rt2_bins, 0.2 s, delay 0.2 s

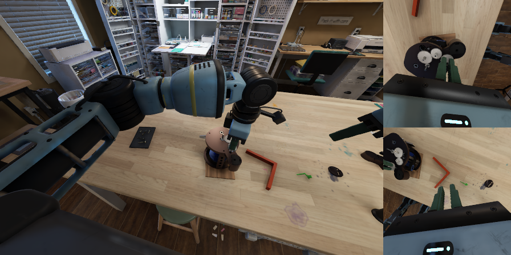R 522 -297 271, 31 22 -93, 57 -82 0, 15. L 504 -48 174, -1 0 -100, -98 18 1, 6. Base. Head 15 44. Camera 207 20 515, 70 18 -69, 25 -97 0

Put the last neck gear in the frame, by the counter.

0 128 128 128 128 128 128 220 128 128 128 128 128 128 255 128 128 128 128 128
